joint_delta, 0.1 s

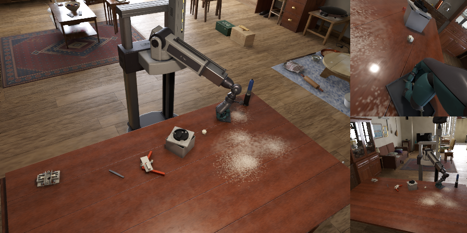R joints -33 69 119 -26 -86 138, 547 218 758, 13 11 -99, -11 -99 -12, 0, tips 18 40 103, 20 54 102, 6 35 84, -8 31 76, -18 32 68. Torso joints 678. Base. Camera 1517 -726 1919, -65 38 -66, 48 88 3

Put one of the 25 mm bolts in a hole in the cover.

Rt500503499i500498499m500498496r500499496l501499497
